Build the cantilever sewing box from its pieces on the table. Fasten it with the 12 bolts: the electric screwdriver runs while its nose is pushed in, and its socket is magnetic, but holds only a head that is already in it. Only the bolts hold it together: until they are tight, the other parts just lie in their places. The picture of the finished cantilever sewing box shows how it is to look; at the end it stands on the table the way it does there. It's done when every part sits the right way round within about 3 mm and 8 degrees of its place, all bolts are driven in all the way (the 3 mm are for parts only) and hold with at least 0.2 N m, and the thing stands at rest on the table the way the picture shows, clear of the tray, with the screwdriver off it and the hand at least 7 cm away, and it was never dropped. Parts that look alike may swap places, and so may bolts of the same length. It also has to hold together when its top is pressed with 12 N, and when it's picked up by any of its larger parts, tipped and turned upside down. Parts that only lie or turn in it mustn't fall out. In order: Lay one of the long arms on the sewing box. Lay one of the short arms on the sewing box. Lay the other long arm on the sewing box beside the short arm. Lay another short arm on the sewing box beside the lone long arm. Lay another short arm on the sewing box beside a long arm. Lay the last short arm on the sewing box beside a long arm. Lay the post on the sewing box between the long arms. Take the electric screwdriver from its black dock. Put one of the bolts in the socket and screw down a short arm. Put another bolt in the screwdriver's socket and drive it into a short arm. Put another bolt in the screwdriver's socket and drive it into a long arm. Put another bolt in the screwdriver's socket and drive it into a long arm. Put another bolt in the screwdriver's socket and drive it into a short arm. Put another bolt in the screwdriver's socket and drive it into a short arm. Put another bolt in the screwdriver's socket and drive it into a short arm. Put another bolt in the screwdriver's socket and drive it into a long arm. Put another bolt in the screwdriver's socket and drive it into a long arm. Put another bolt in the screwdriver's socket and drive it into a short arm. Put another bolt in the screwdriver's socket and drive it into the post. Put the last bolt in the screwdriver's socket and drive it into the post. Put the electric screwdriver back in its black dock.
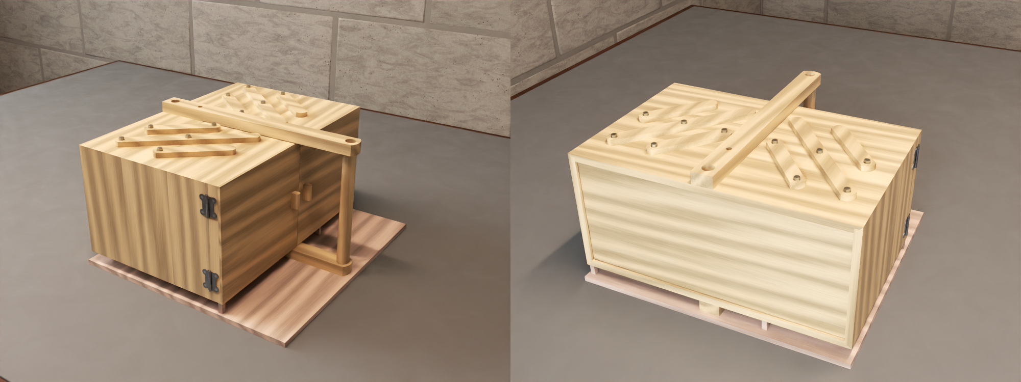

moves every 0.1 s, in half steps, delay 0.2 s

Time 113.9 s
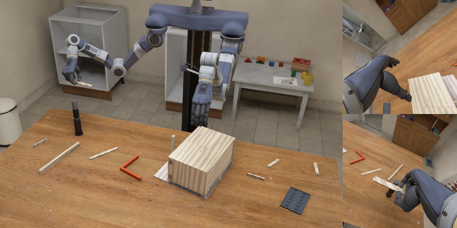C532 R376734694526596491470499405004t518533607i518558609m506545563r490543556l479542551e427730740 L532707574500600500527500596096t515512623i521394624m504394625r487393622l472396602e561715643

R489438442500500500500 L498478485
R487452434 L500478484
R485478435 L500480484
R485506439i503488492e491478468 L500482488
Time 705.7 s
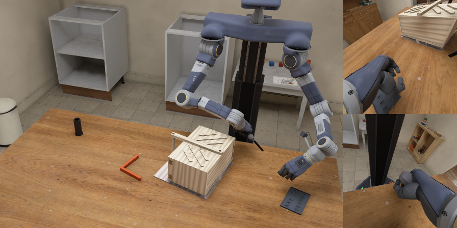C532 R595787653487596525581496558000t535563603i520537568m505536568r491533564l478531561e524742668 L638787575478592534584500555005t518468606i518439608m506457574r490459566l479461559e693741644

L502510471489454493500
L500516461484452493500
L498522448483452494500e473520525
L496526438481452495500
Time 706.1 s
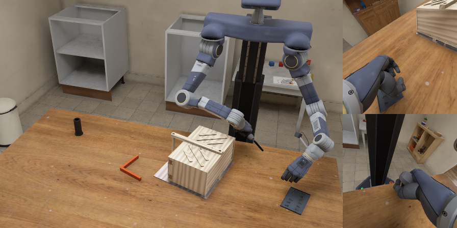C532 R595787653487596525581496558000t535563603i520537568m505536568r491533564l478531561e524742668 L639790568473594519563502578006t517468606i518438608m506457574r490459566l479461559e688747653

Rr499510489 L494528434480452493500
L496526438483450494500
L499520447488450495500
L501510462494448497500
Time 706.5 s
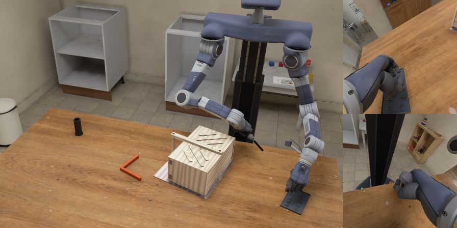C532 R595787653487596525581496558000t535563603i520537568m505536568r491533564l478531561e524742668 L638795555474597499535510593006t517468606i518438608m506457574r490459566l479461559e683749654

L502504476502448499500
L505498488508448498500
Ri502508491m500508492 L506494494510450497500
L505492497508458498500
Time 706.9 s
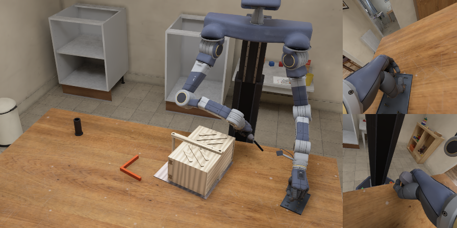C532 R595787653487596524581497558000t535563603i520537568m505536568r491533564l478531561e524742668 L639798545479597487492512599006t517468606i518438608m506457574r490459566l479461559e673752652

L503494498506466499500
L502496499504478500500
L502498499502488499500
Ri501508491
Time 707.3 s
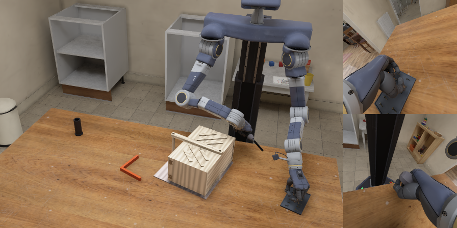C532 R595787653487596525581496558000t535563603i521537568m506536568r491533564l478531561e524742668 L640797544484598487464507593006t517468606i518438608m506457574r490459566l479461559e670751648

hold
Rm500508491
Ri500508491
hold
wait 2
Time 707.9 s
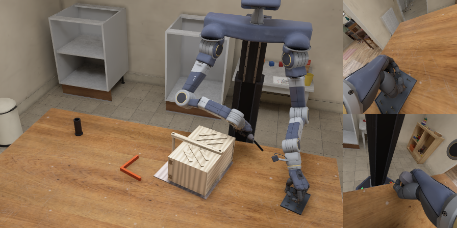C532 R595787653487596525581496558000t535563603i520537568m505536568r491533564l478531561e524742668 L640797544485598487461506592006t517468606i518438608m506457574r490459566l479461559e670751648

hold
hold
hold
hold
Rl500511485
hold
hold
hold
Ri501508491
hold
hold
hold
Rr498510489
hold
hold
Rl499510486
hold
hold
hold
Rr499510489
hold
hold
hold
Rm499507491
hold
hold
hold
hold
hold
Rr500511489
Ri502508491m500508491
hold
hold
hold
hold
Ri501508491r498510489
hold
hold
Ri500508491m500508491
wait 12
Ri501508491 L500498504500496500500
Rm501508491 L501496506500492500500
L503496512500484500500
Rr499510489 L507498517500478500500
L509500520500476500500
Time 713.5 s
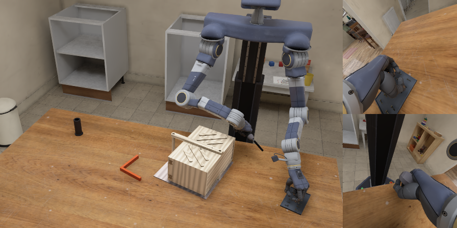C532 R595787653487596525581496558000t535563603i520537568m506536568r491533564l478531561e524742668 L640797544485598486458506591006t517468606i518438608m506457574r490459566l479461559e670751648

Rm500508491 L509498520500476500500e498502501
L508498514500482500500
L508500509500488500500
Rm499508491
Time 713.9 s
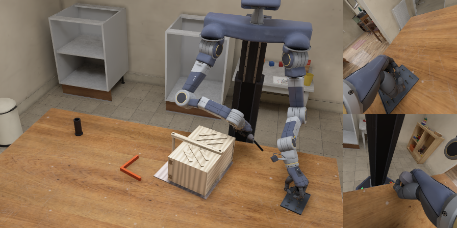C532 R595787653487596525581496558000t535563603i520537568m506536568r491533564l478531561e524742668 L642797548488598484443506582006t517468606i518438608m506457574r490459566l479461559e668752649

L500500504
hold
hold
hold
hold
